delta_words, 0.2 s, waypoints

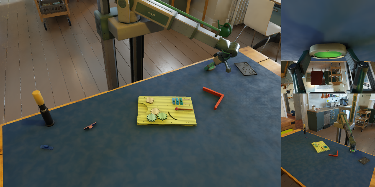R 486 858 1216, -30 85 43, -82 0 -57, 78. Base. Camera 872, 0 67 74, 100 0 0

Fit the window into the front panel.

R up 8 tipnear 3 tipright 2 close 5 B500500500
